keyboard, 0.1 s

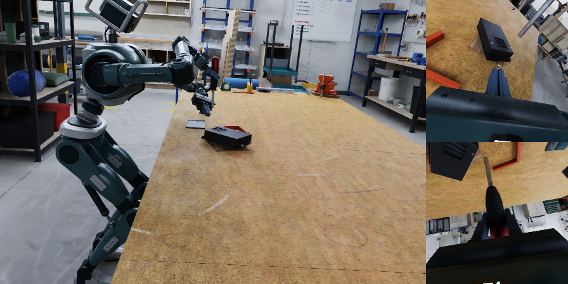R 28 230 1721, 77 62 14, -18 0 98, 33. L 0 421 1803, 25 40 -88, -86 -32 -40, 2. Base. Camera 511, 2 30 95, 100 -6 0

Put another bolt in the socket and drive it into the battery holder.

R> a1 f3 w6 x33 L> d2 r3 s6 k1 e1 l5 x2
